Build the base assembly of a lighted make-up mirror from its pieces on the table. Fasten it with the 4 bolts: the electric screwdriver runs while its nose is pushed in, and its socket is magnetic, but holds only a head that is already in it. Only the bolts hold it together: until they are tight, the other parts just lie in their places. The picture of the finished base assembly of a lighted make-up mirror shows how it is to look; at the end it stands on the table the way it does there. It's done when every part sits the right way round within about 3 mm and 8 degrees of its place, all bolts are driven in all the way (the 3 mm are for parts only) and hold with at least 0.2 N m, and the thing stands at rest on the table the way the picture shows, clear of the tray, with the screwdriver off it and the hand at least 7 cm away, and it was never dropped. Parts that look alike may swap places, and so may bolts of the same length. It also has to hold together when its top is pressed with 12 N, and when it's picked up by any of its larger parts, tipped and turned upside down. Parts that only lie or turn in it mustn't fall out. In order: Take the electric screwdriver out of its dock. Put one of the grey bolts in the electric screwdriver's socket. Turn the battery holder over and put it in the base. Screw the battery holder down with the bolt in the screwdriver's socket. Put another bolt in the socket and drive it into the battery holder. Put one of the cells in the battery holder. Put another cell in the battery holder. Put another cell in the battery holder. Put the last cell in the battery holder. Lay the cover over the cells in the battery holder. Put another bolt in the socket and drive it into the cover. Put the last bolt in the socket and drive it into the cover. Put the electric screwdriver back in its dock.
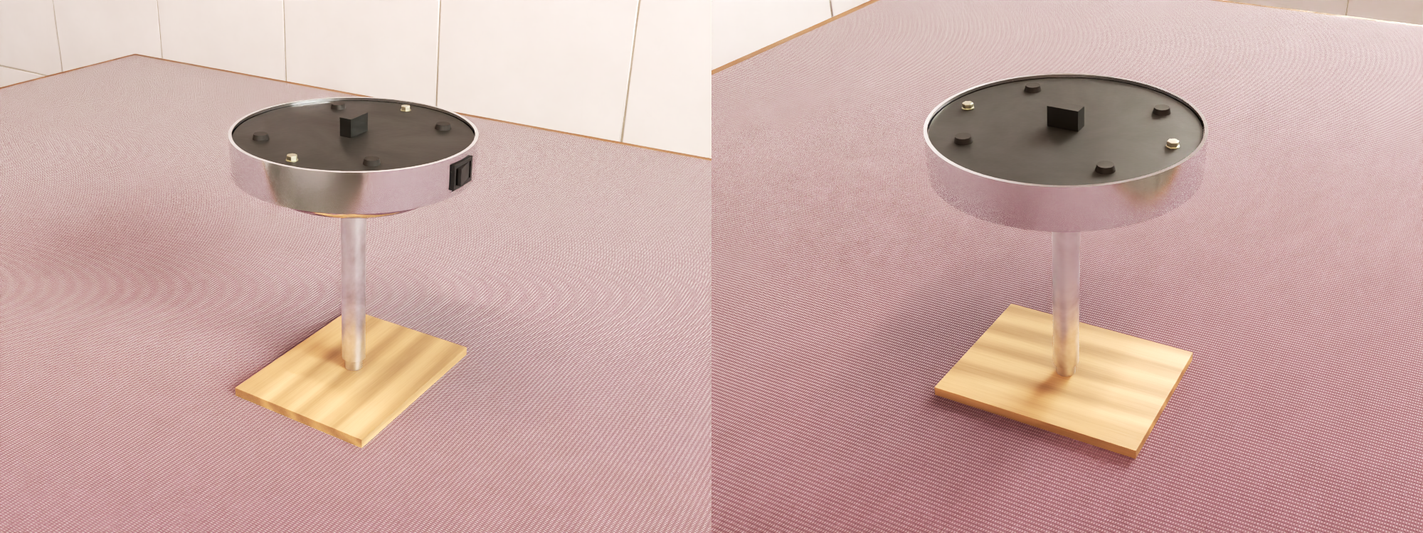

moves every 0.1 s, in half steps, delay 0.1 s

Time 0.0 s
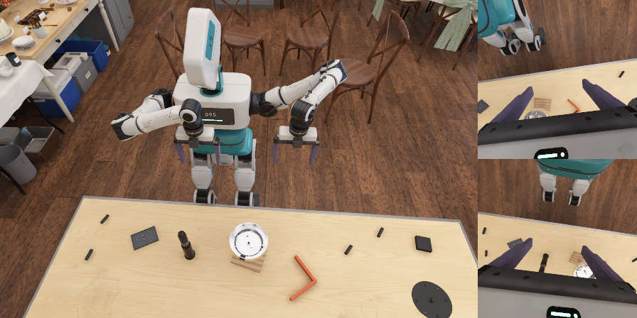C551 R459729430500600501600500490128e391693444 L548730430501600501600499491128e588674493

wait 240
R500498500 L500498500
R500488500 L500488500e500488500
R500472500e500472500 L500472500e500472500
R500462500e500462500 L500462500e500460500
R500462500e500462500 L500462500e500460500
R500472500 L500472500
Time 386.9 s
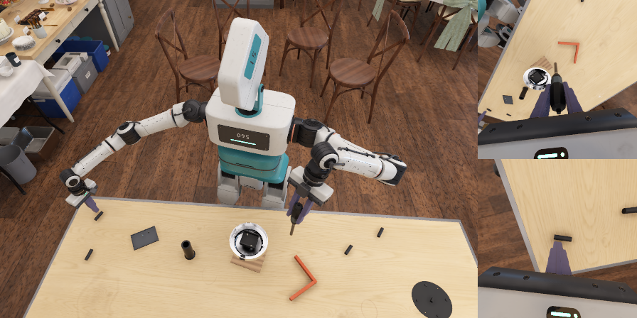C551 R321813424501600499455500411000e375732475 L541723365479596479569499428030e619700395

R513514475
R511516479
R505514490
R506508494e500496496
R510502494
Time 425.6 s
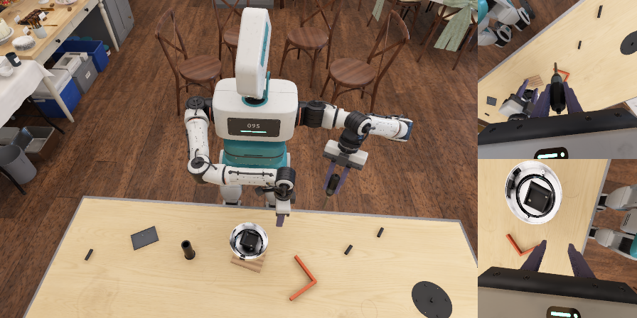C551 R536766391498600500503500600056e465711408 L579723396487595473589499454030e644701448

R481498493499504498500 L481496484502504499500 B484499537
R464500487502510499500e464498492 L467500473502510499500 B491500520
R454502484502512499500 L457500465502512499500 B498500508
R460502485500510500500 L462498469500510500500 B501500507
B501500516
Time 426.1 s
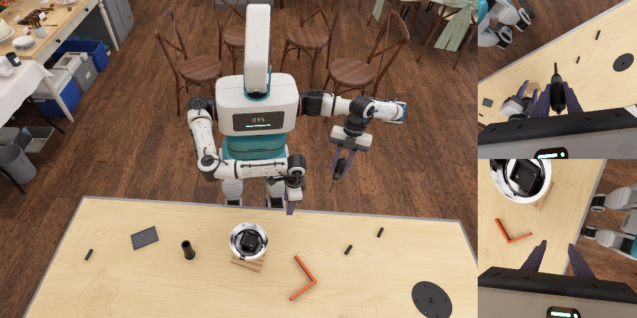C551 R542766400499600500497500600056e469711409 L585723409489596473591499460030e646701464

R505498504 L506498506498500501500 B500500527
R522498510500496500500 L523498518498494501500 B500500536
R527500509500492500500 L525498522500492500500 B499500544
R525500510500492500500 L522498520500492500500 B499500551
R524498511500492500500 L518498522500494500500 B500500558
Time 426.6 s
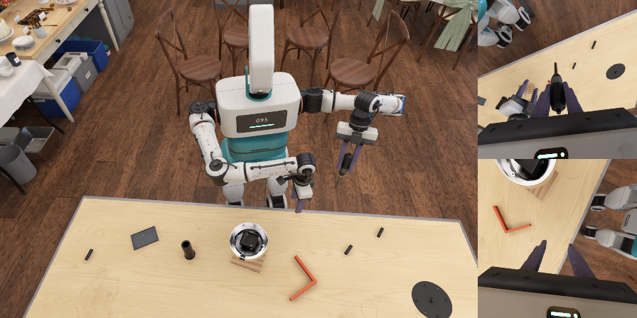C551 R554767404499600500485500599056e481712405 L596723417492595471596499471030e650701480

R522500512500494500500 L518498522500494500500 B500500564
R519500512500494500500 L515500521502494499500 B500500569
R515500512 L512498519502494499500 B500500573
R512500511499496498500 L508496516500496500500 B500500577
R510500508499496498500 L507498515500496500500 B500500579
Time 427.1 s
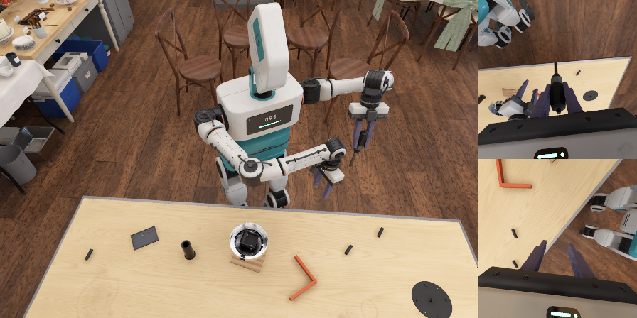C551 R582767421498600500456499590056e511711403 L617723446502596471600499502030e650702521

R507500507500496500500 L505498511 B500500581
R506500506 L501498506500498500500 B500500581
L499498503 B500500579
R499498498 B500500577
R497498495 L500498496500502500500 B500500575
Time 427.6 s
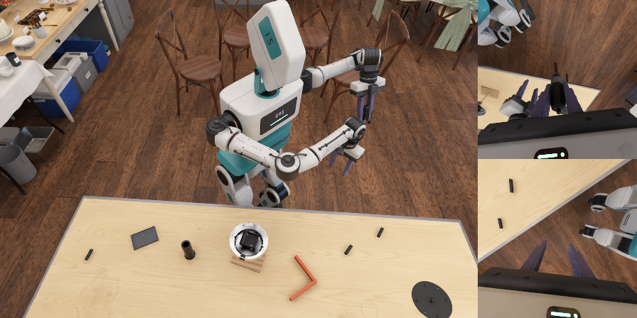C551 R604767448498600499429499570056e542711409 L629723483511595472594499534030e637702564

R496500493500502500500 L499498491 B500500571
R495500492500504500500 L499498487500502500500 B500500565
R493500485 L498498482500504500500 B500500559
R494500483502504499500 L499498479500506500500 B500500553
R495500480502506499500 L501498478500506500500 B500500546
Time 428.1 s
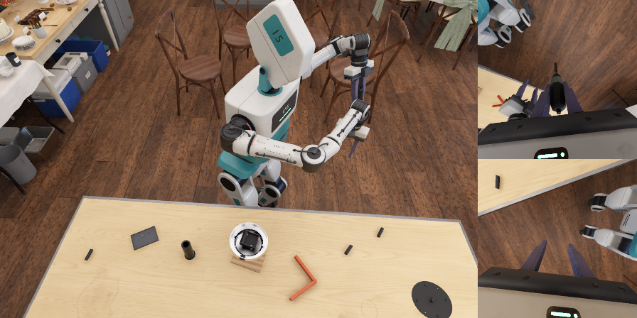C551 R613766471499600499414500551056e564711418 L630723511517595476583499556030e617702592

R495500477500506500500 L504498476500506500500 B500500538
R494500475500508500500 L504498472500506500500e513492483 B500500529
R493500474500508500500e491496475 L504500469500506500500 B500500520
R494498471500508500500 L503498467500508500500e518494477 B500500511
R494500471500508500500e492496472 L503498467500508500500
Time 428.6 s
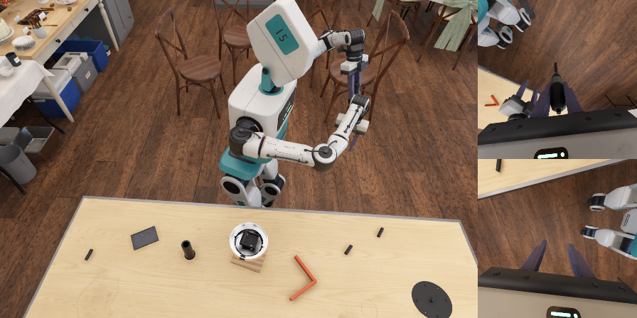C551 R615767478499600499411500545056e573712419 L629723520519596477579499562030e608700600

R493502474500506500500 L504500472500508500500
R496496482500504500500 L503494479
R496500490 L501498490499502498500
R498500497500502500500
L500500500
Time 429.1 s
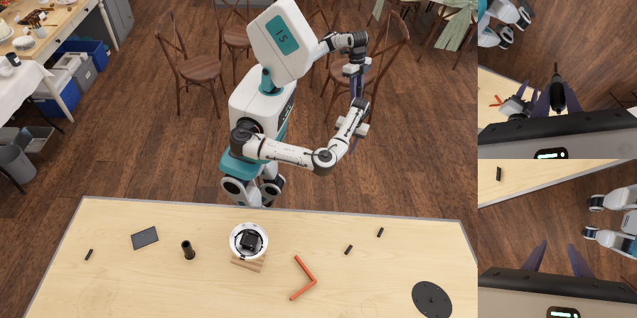C551 R614766473499600499413500549056e571711414 L629723514518595476582499558030e612700596

R500500500
hold
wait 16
R501500497500502500497
R500508481500510500500
R502518461500520500490
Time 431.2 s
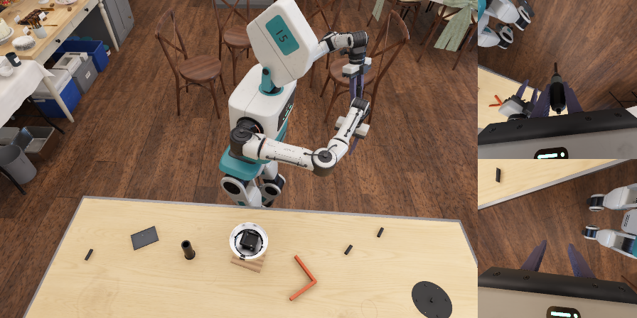C551 R614767473500600499414500551056e571712413 L630723514518595476582499557030e612700596

R501528438500530500495
R500534420500538500496
R501538410500544500500
R501542410500546500491
R497544408501544502500
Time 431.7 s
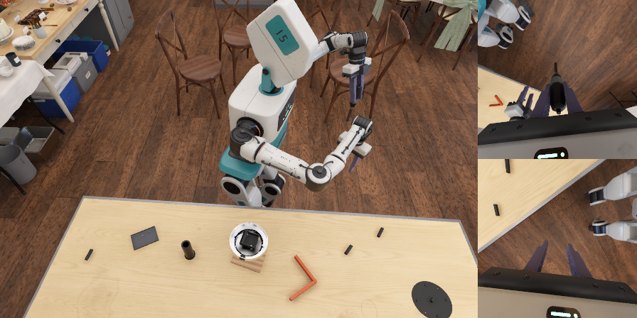C551 R615775453499600499436500577048e565717401 L629723514518595476582499557030e612700596

R493544405501544502492e456518445
R494542407500544500500
R497538412498544501495
R498538414498544501500
R497540412500544500494
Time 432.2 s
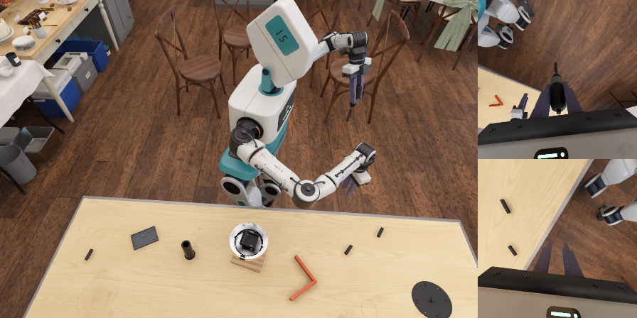C551 R614787429498600500473500596027e553723387 L629723514518595476582499557030e612700596

R495538409500544500500
R495534409499544498495
R498534409499544498500
R501536410498544501495e476506484
R499538411498544501500
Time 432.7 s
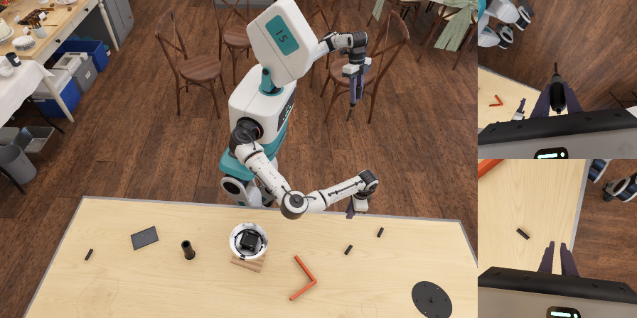C551 R613797404499600501515499599010e543727379 L629723514518595476582499557030e612700596

R497538412500544500497
R497538412499544498500
R498538414499544498494
R498534421500540500500
R502528431498534501500
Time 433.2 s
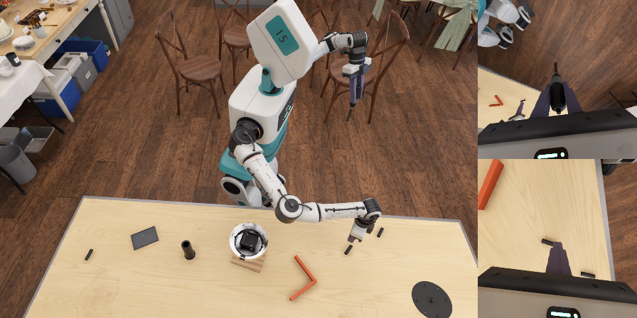C551 R613808380499600501554500584000e539730377 L629723514518595476582499557030e612700596

R504522450497524499500
R503514467499516498500
R501506483499508498500
R500502493
hold
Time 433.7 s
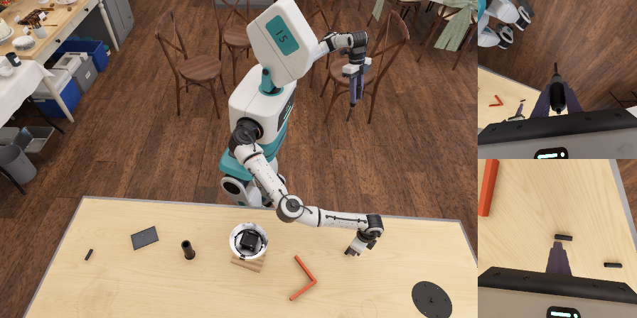C551 R613812370499600501568500574000e540732378 L629723514518595476582499557030e612700596

R500500500
hold
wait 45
R499502506
R497508521e497498499
R496514528
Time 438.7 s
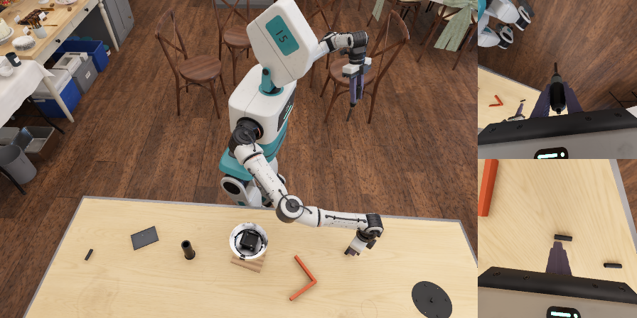C551 R613813371499600501568500574000e540732378 L630723514518595476582499557030e612700596

R497518518
R498516508
hold
R500502500
hold
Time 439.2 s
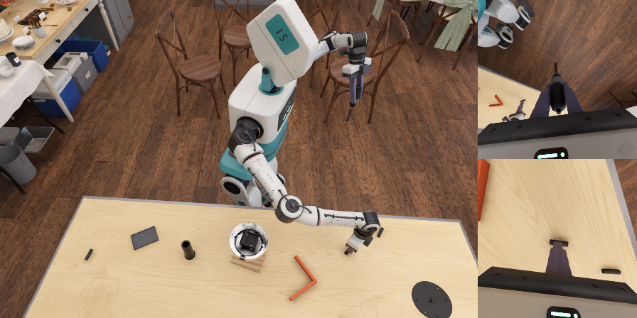C551 R613816374499600501568500574000e539733378 L629723514518595476582499557030e612700596

hold
hold
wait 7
R499502503
R494502506
R490502511
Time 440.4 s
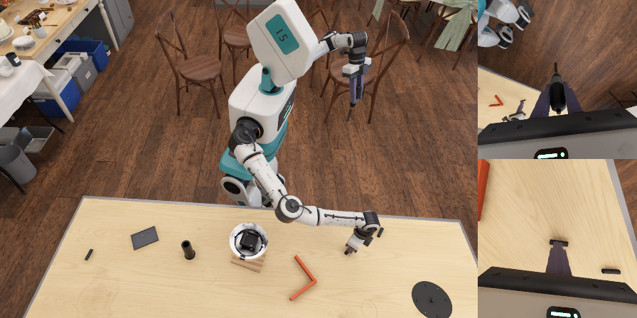C551 R613816374499600501568500574000e539733378 L629723514518595476582499557030e612700596

R488502515
R486502516
R485502514
R487500513
R493492507
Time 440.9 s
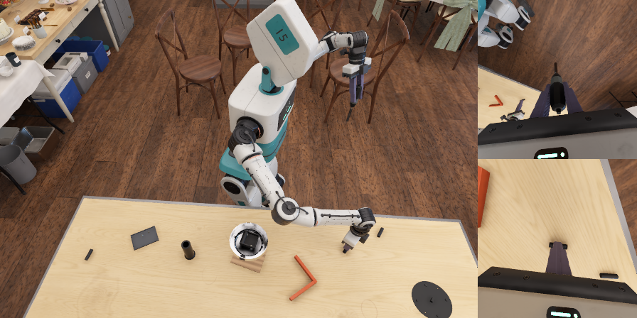C551 R609816378499600501568500574000e535734376 L629723514518595476582499557030e612700596

R499484498
R507486484
R509492473
R511496472
R511496476
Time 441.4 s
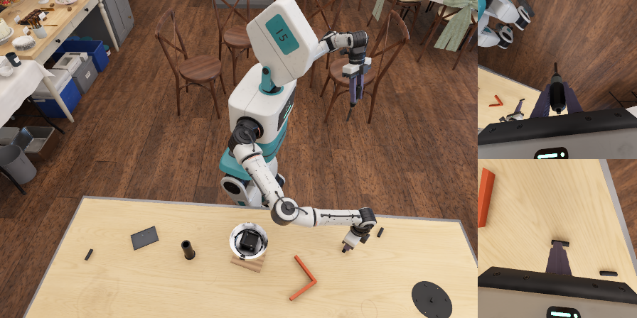C551 R610813375499600501568500574000e535733376 L629723514518595476582499557030e612700596

R506498487
hold
hold
hold
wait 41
R499500503
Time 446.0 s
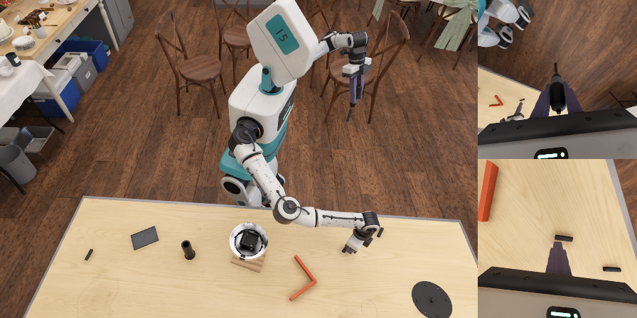C551 R611813372499600501568500574000e537732377 L630723514518595476582499557030e612700596

R498506515
R494512525
R494512528
R495508522
R496510512500498500500
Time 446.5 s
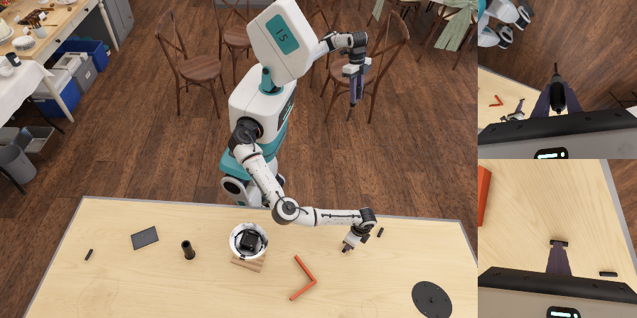C551 R610815377499600501568500574000e536734377 L629723514518595476582499557030e612700596

R499510503
R503508498
R506506494
R506506494
R507502496
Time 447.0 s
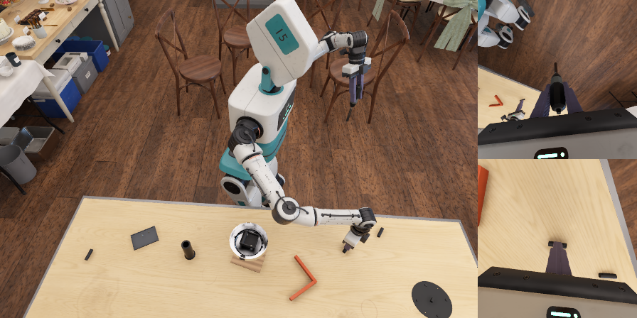C551 R611816377499600501567500574000e536734377 L629723514518595476582499557030e612700596

R503492498
R502482496
R504484483
R506492475
R507496477
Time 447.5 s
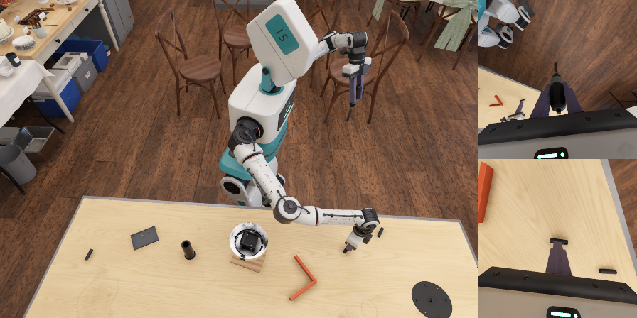C551 R612813375499600501567500574000e537733377 L629723514518595476582499557030e612700596

R507496484
R505498492
hold
hold
hold
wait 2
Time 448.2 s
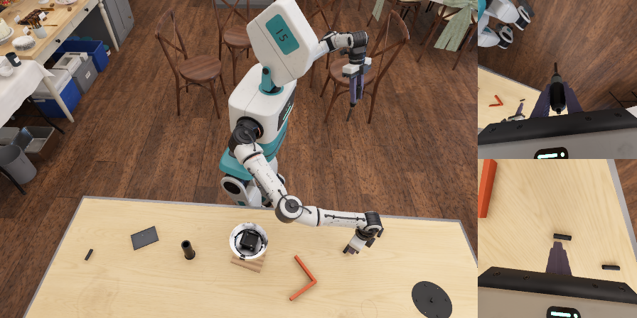C551 R613813372499600501567500574000e539733378 L630723514518595476582499557030e612700596

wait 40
R498502504
R495504515e497496495
R493508523
R495508522
R496510517
R497512507
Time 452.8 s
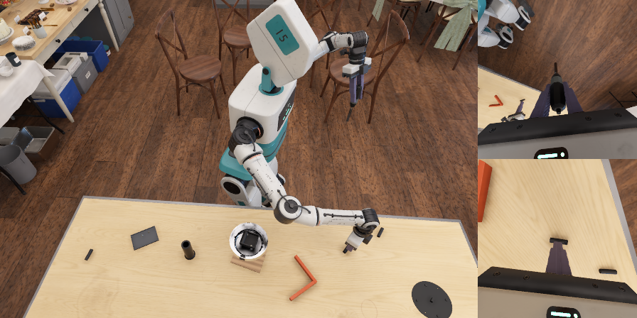C551 R612814376499600501567500574000e538733377 L630723514518595476582499557030e612700596

R496510505
R494504506
R493502507
R491500508
R493496507
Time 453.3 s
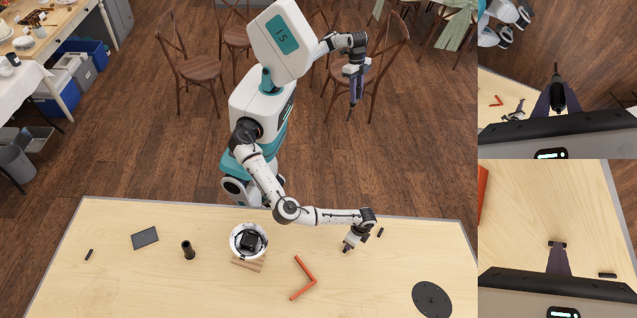C551 R611816378499600501567500574000e537734377 L629723514518595476582499557030e612700596

R495486503
R501482494
R506488480
R509496473
R507498474
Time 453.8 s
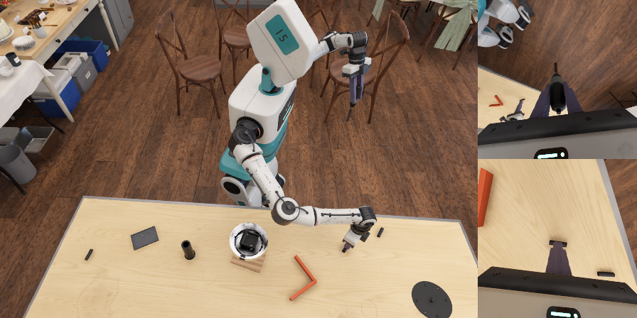C551 R610813377499600501567500574000e536733376 L629723514518595476582499557030e612700596

R504498481
hold
hold
hold
hold
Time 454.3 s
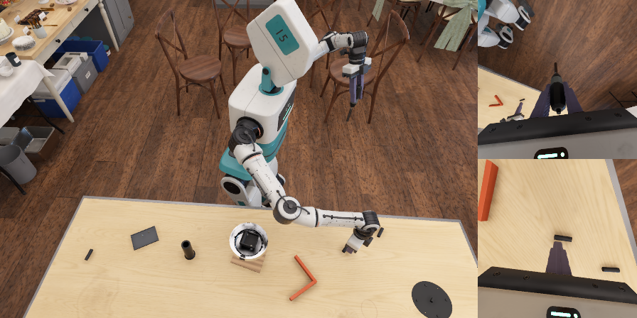C551 R611813373499600501567500574000e537732377 L629723514518595476582499557030e612700596

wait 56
R501500502
R498506513
R495512526500502500500
R494516525
R498516515
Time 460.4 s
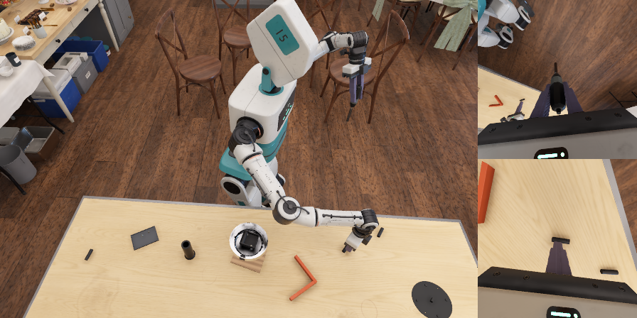C551 R611814376499600501567500574000e537733377 L630723514518595476582499557030e612700596

R495510510
R490506511
R487504510
R487504510
R493494507
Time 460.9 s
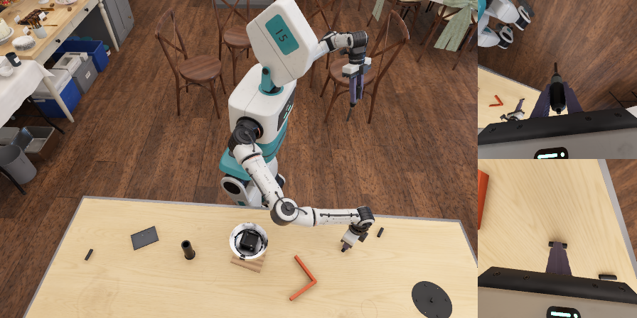C551 R609816379499600500568500574000e535734376 L629723514518595476582499557030e612700596

R498484501501500502537
R505482485
R509490473500500500540
R508496471500500500540
R507496477500500500540
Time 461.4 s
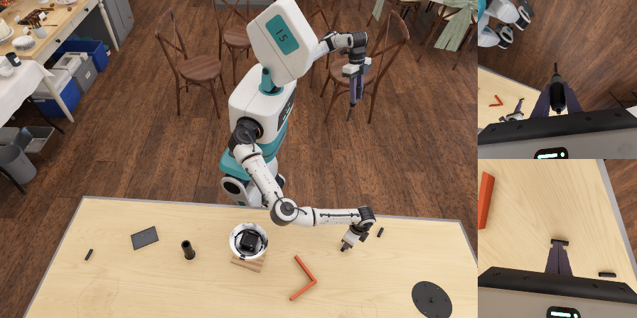C551 R609813377499600501568500574010e535733376 L629723514518595476582499557030e612700596

R505498485500500500528
hold
hold
hold
hold
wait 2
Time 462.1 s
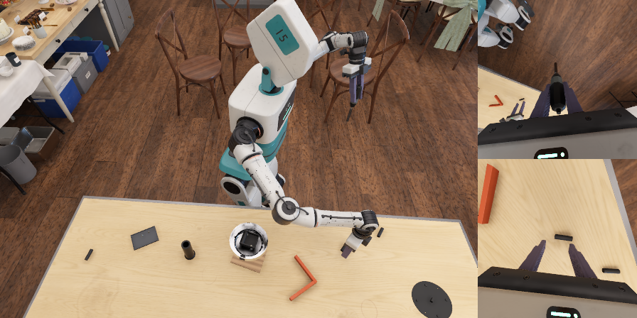C551 R610813373499600501568500574060e536733376 L630723514518595476582499557030e612700596

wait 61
R499500503499500498500
R498502513495500496500e489494490
R495504522493500493500
R493504523492500491500
R492506521492500491500
R493508516494498494500
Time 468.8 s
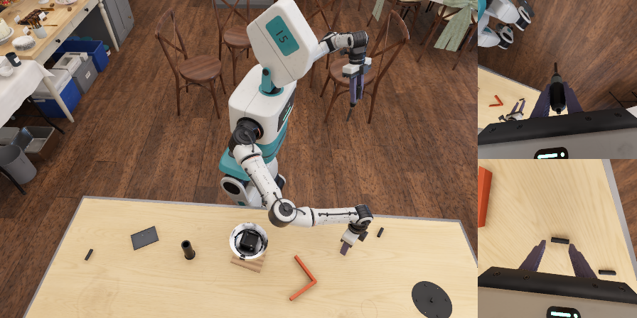C551 R609813377504600496568500574060e532732374 L630723514518595476582499557030e612700596

R498510508498500497500
R502512503499500498500
R501512502
R500508500
hold
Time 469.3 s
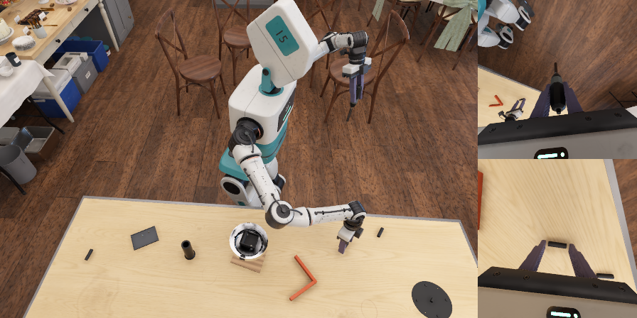C551 R609816379507599493567501574060e530734373 L630723514518595476582499557030e612700596

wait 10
R500500500500500500497
hold
hold
hold
hold
R500500500500500500497
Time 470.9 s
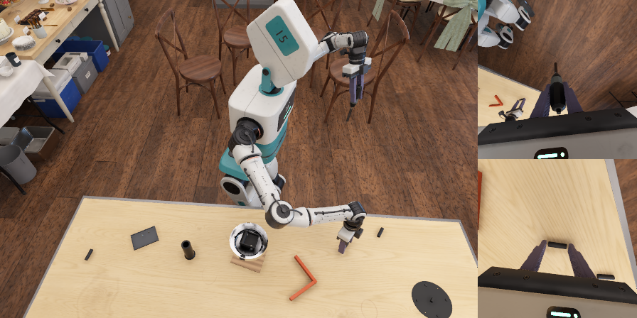C551 R609816379507599493567501574057e530734373 L630723514518595476582499557030e612700596

hold
R500500500500500500497
hold
R500500500500500500497
hold
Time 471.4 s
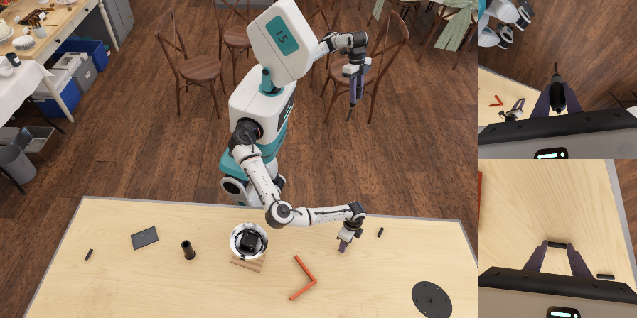C551 R609816379507599493567501574048e530734373 L629723514518595476582499557030e612700596

R500500500500500500497
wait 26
R500496500
R498484501
R498474501
R499472498
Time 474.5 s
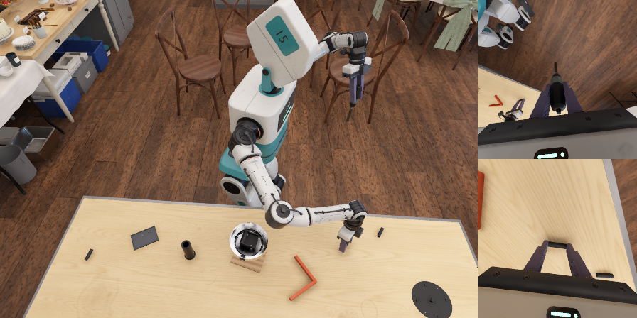C551 R609814379507599493567500574048e530733373 L630723514518595476582499557030e612700596

R500476500
R502486499
hold
hold
hold
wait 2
